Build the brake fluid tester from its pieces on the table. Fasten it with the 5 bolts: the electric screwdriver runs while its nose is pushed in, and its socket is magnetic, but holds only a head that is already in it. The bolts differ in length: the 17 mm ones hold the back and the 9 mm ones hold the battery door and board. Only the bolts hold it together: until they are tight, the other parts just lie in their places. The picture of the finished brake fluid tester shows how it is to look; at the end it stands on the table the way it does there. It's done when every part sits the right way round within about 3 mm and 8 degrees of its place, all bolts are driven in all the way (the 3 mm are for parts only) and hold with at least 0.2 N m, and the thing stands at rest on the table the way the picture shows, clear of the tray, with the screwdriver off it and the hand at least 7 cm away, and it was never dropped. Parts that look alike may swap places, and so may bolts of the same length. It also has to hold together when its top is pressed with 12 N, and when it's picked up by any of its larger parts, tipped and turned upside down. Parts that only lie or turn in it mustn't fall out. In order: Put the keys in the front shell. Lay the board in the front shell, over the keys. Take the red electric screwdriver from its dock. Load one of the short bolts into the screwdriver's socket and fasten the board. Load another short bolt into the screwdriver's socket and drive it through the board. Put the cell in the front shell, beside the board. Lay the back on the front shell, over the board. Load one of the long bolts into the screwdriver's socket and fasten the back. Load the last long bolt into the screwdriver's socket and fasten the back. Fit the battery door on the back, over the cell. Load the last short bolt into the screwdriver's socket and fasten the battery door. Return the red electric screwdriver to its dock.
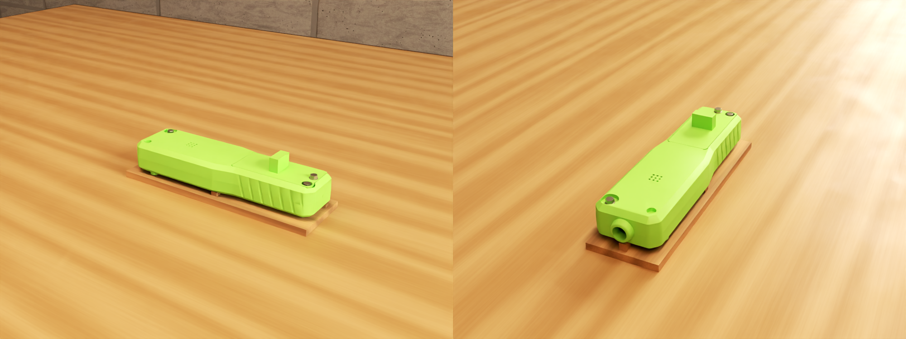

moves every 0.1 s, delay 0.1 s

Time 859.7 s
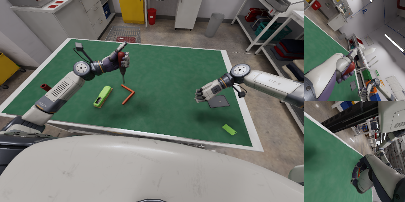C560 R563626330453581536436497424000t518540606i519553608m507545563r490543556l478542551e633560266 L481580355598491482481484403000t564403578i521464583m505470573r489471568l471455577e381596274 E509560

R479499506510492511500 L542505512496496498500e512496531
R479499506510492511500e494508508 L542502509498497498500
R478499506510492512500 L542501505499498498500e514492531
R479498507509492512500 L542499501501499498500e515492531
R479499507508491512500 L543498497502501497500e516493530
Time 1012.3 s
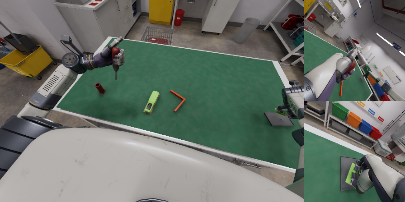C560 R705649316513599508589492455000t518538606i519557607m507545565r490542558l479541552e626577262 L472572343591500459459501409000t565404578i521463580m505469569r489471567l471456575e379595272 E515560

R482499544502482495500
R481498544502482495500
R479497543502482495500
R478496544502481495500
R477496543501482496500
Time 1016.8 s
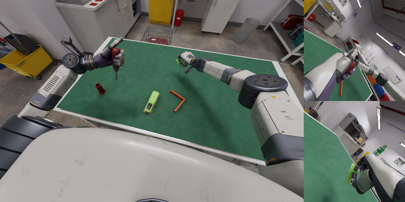C560 R552632411486586548450451572000t518538606i519557608m507545565r490542558l479541552e590570298 L472573343591500459459501409000t565404578i521463580m505469569r489471567l471456575e379595272 E515560

R457501485501481495500
R459502484501482495500
R460502483501482495500
R461502481501482495500
R462502479501481495500
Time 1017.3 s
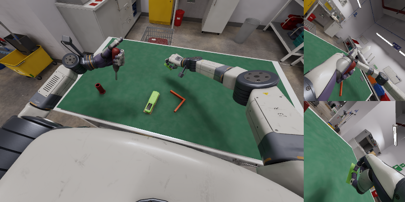C560 R528633401477587544423456547000t518538606i519556608m507545565r490542558l479541552e583568301 L472573343591500459459501409000t565404578i521463580m505469569r489471567l471456575e379595272 E515560

R463503478500481495500
R465503477500482495500
R467503476500482495500
R470504475500482495500
R473505475500482495500
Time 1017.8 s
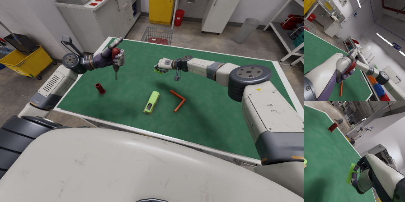C560 R510635389472589536409464519000t518538606i519556608m507545565r490542558l479541552e577565304 L472573343591500459459501409000t565404578i521463580m505469569r489471567l471456575e379595272 E515560

R475506474500482495500
R476506473500482495500
R478506473500482495500
R480506472499481495500e489500502
R483506471499481494500e491504501 Le498498500
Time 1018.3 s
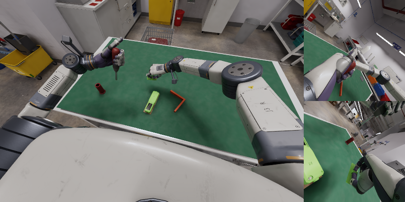C560 R498638375470592526405473487000t518538606i519556608m507545565r490542558l479541552e571563306 L472572343591500459459501409000t565404578i521463580m505469569r489471567l471456575e379595272 E515560

R485505471499482494500t501503499e493506500
R486506471499482495500
R489508471499482495500e492508500
R490506471499482494500e493509500
R493505472498482494500e493508500
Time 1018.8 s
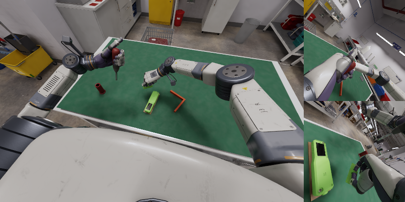C560 R492642361472595517410481460000t518538606i519556608m507545565r490542558l479541552e568566306 L472573343591500459459501409000t565404578i521463580m505469569r489471567l471456575e379595272 E515560

R494505473498482494500e490506500
R497506473498482493500e490506500
R499505473498482493500
R500505473497482493500e490505500
R501504475497483493500e490507499
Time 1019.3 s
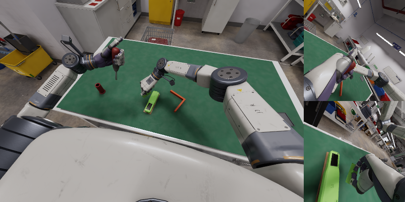C560 R490645346480598506426489434000t518538606i519556608m507545565r490542558l479541552e564569305 L472572343591500459459501409000t565404578i521463580m505469569r489471567l471456575e379595272 E515560

R503504475497483493500
R506502475497483493500e492505499
R508503476497483492500e493507498
R508502479496484493500e492508499
R507500484497487494500
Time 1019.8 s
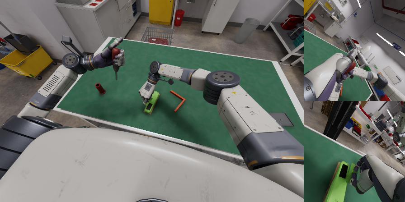C560 R494646332493600496451493413000t518538606i519556608m507545565r490542558l479541552e559572305 L472572343591500459459501409000t565404578i521463580m505469569r489471567l471456575e378595272 E515560

R505499489498491495500e495504499
R503501494499495497500
R501506497e496509497
R501510499e496513496
R500515500e495517494
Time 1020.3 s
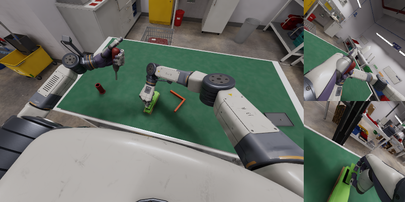C560 R496649329498600494458493409000t518538606i519556608m507545565r490542558l479541552e557576304 L472572343591500459459501409000t565404578i521463580m505469569r489471567l471456575e379595272 E515560

R501516500
R501513499e495513496
R500507500
hold
hold
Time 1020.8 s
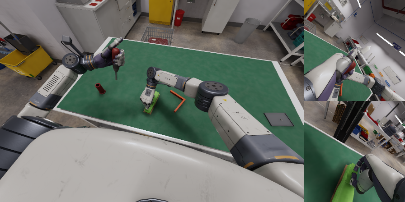C560 R496654329498600494458493409000t518538606i519556608m507545565r490542558l479541552e555582301 L472573343591500459459501409000t565404578i521463580m505469569r489471567l471456575e379595272 E515560

hold
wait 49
R500500499500500501500
R499500499500499505500e506507498
R498501499501499508500
R498502499501500511500e512514494
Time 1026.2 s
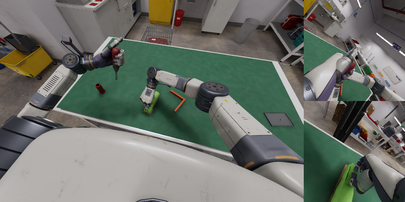C560 R495654329494600494459492409000t518538606i519556608m507545565r490542558l479541552e556582301 L472572343591500459459501409000t565404578i521463580m505469569r489471567l471456575e379595272 E515560

R498503499501500510500
R499504499500500506500
R500503500
R500503500
R500502500
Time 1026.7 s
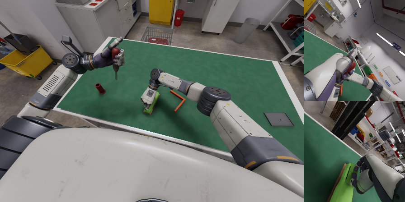C560 R494656329483598494460488409000t518538606i519556608m507545565r490542558l479541552e560587299 L472573343591500459459501409000t565404578i521463580m505469569r489471567l471456575e379595272 E515560

R501501501
R501500502
R501500503
R501500503
R501501502502500500500
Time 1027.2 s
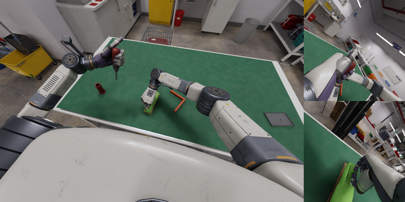C560 R494656330483598494460488409000t518538606i519556608m507545565r490542558l479541552e559587299 L472572343591500459459501409000t565404578i521463580m505469569r489471567l471456575e379595272 E515560

R501501501503500499500
R501501501504500499500
R501501500503501499500
R501502499502502499500
R502501498501502499500
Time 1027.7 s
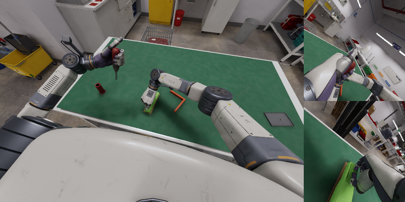C560 R495656330485599500459493409000t518538606i519557608m507545565r490542558l479541552e561586299 L472572343591500459459501409000t565404578i521463580m505469569r489471567l471456575e379595272 E515560

R502501498500502498500
R502501498
R501501498499500497500
R502501498498500495500
R501502499497499493500
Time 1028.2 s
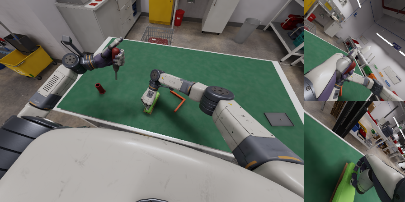C560 R495657329490599499457494410000t517538606i519556607m507545565r490542558l479541552e561586299 L472573343591500459459501409000t565404578i521463580m505469569r489471567l471456575e379595272 E515560

R500502499497499493500
R499502499498499494500
R500501499499499496500
hold
Ri500497499
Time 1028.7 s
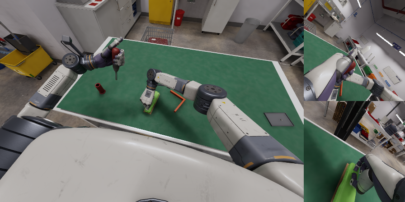C560 R496657329498600495458495409000t517537606i519556607m507545565r490542558l479541552e555585300 L472573343591500459459501409000t565404578i521463580m505469569r489471567l471456575e379595272 E515560

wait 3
Ri500498499
Rt500501500i500499500
Rt500499500i500501500
Rt500497500i500503500
R500501500i500502500
hold
Rt500498500i499503500m500500502r500499502l500499501
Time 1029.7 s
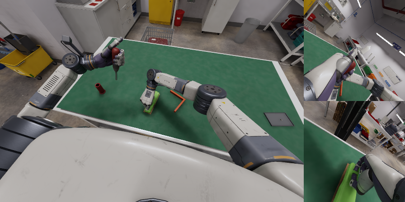C560 R496657329498600495458495409002t517535606i519558608m507545565r490542558l479541552e555585300 L472572343591500459459501409000t565404578i521463580m505469569r489471567l471456575e378595272 E515560

Rm500499505r500498503l500499504
Rm500499507r500497504
Rt500499500i500501500r500498503
Rt500496500i499503500r500500502l500500502
Rm500500502r500500502
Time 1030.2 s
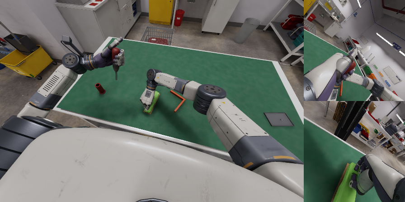C560 R496657329498600495458495409006t517532606i518562608m507543572r490539562l478540556e555585300 L472572343591500459459501409000t565404578i521463580m505469569r489471567l471456575e379595272 E515560

Ri500502500r500500502l500500502
Rm500500502r500500502
hold
R500499500r500501502l501499501
R500497499
R500492500
R500487500
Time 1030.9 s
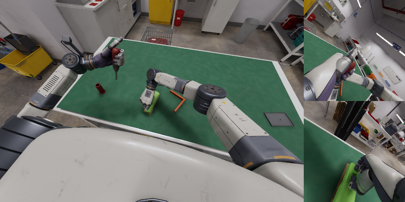C560 R496656329498600495458495409009t517529606i518564608m507543574r490540566l479539559e556584300 L472572343591500459459501409000t565404578i521463580m505469569r489471567l471456575e379595272 E515560

R501481500
R501478499
R501480500
R500486500499500500500
R500493500
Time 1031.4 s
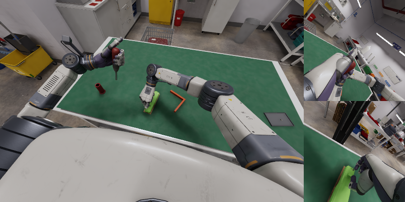C560 R496647329498600496458495409009t517529606i518564608m507543574r490540566l479539559e560580302 L472572343591500459459501409000t565404578i521463580m505469569r489471567l471456575e378595272 E515560

R500498500
hold
hold
hold
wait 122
R498500499500501502500 L497499503501499500500
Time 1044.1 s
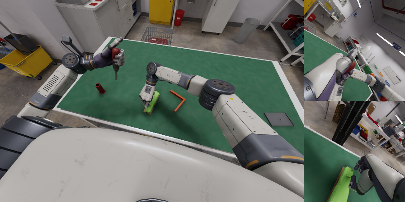C560 R496646329498600495458495409009t517529606i518564608m507543574r490540566l479539559e560580302 L472572343591500459459501409000t565404578i521463580m505469569r489471567l471456575e379595272 E515560

R496499499499501504500 L492498507502498500500
R492498499499503507500 L482498514503497499500
R487496499498505511500 L472498521504495499500
R484494498498507515500 L464499525504493498500e503506498
R483493499498508517500 L460500524505492497500
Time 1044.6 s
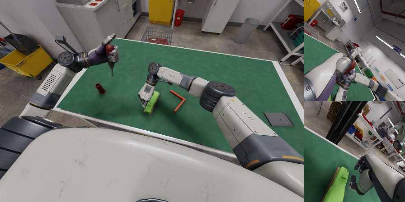C560 R491645328485599493454487412009t517529606i518564608m507543574r490540566l479539559e561582301 L463572351593500464464506407000t565404578i521463580m505469569r489471567l471456575e380597272 E515560

R485491501498509517500 L458503521504492496500e504508496
R487490502498510516500 L456506520503492496500
R489488504499510516500e516507494 L455510517502492495500
R489487506499510516500 L456514514502493495500
R491485508498511516500 L457518509501493494500e514517495
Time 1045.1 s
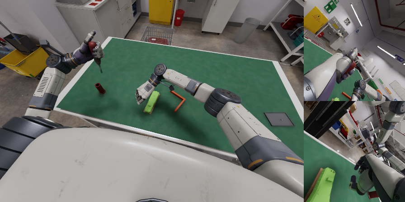C560 R482638330454589496446468422009t517529606i518564608m507543574r490540566l479539559e570588297 L439576362598492479480514403000t565404578i521463580m505469569r489471567l471456575e383603269 E515560

R492484509498511515500 L458520505501493493500
R495483511499512515500 L460524502500494492500
R497482512499512515500 L462527499499495492500
R500481513498513514500 L471525497499496493500e513514496
R501480514498513514500 L481517497500497495500e515514499
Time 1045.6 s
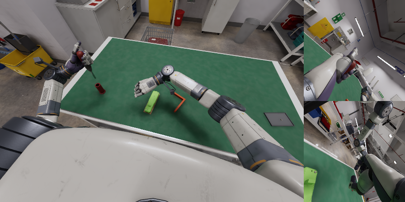C560 R479629336433574506441451436009t517529606i518564608m507543574r490540566l479539559e576595292 L418588364597478490493515401000t565404578i521463580m505469569r489471567l471456575e391611266 E515560

R504479515499514514500 L491511498500499498500
R507480516499514513500 L498508498
R511480517498514512500 L500510499
R513480519498514512500 L501512500
R515481520498515512500 L501512500
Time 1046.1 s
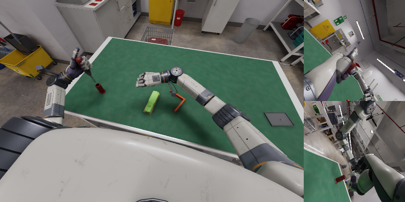C560 R482617346421558522440436452009t517529606i518564608m507543574r490540566l479539559e582601285 L416593363597476491495515401000t565404578i521463580m505469569r489471567l471456575e394614266 E515560

R517482520498515512500 L501510500
R520482519498515511500 L501506499
R524482519498516510500
R526482519497516510500
R529483520497516510500
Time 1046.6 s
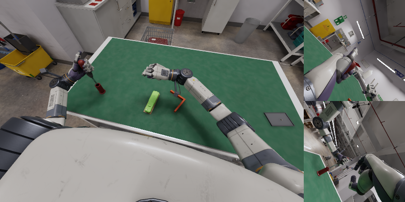C560 R493607357421544542443423472009t517529606i518564608m507543574r490540566l479539559e587606277 L416597363597476491495515401000t565404578i521463580m505469569r489471567l471456575e395615267 E515560

R532484520496516510500
R534485520496517509500
R536487518496517508500
R539488517496517508500
R542490516495517507500
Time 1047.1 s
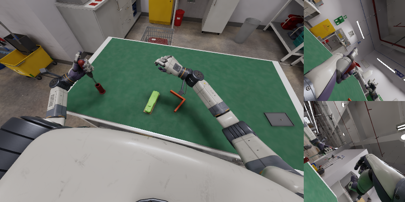C560 R512599368430536562451413494009t517529606i518564608m507543574r490540566l479539559e593610269 L416597363597476491495515401000t565404578i521463580m505469569r489471567l471456575e395615267 E515560

R543492515495517507500
R543493512495516507500
R544493510494516506500
R545494508493516505500
R547498505493516505500
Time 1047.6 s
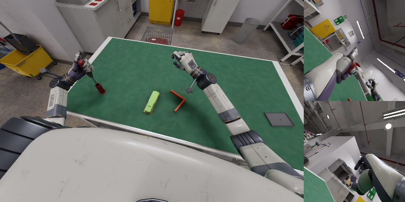C560 R535596375446537576462409517009t517529606i518564608m507543574r490540566l479539559e600611261 L416597363597476491495515401000t565404578i521463580m505469569r489471567l471456575e395615266 E515560

R548501502492516505500
R548502500492515505500
R548501498491514504500
R548502496491514503500
R548502493490514503500
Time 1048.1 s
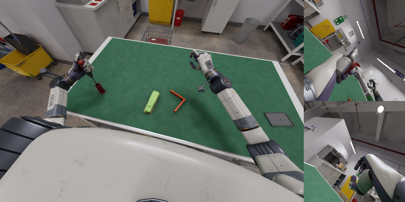C560 R561597375464545582476411539009t517529606i518564608m507543574r490540566l479539559e612607251 L416597363597476491495515401000t565404578i521463580m505469569r489471567l471456575e395615266 E515560

R548503490489513503500
R547503486488512502500
R545504483488512501500
R543504480486511501500
R539505477485510501500
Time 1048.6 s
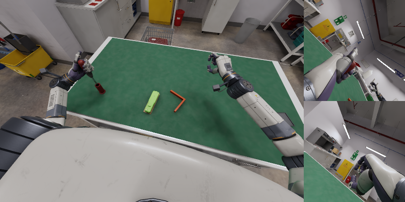C560 R585600368479562576491421561009t517529606i518564608m507543574r490540566l479539559e628590240 L416597363597476491495515401000t565404578i521463580m505469569r489471567l471456575e395615267 E515560

R537504474484509500500
R532505470483507499500
R528505466482506499500
R523505462482504498500
R516503460482502497500
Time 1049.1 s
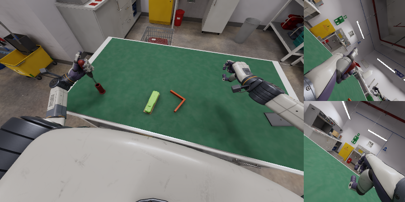C560 R601603351489582556499443582009t517529606i518564608m507543574r490540566l479539559e639565228 L416597363597476491495515401000t565404578i521463580m505469569r489471567l471456575e395615266 E515560

R511501459481500497500
R506500457481498497500
R500500456481496497500
R496499456481495496500
R495498457482494496500
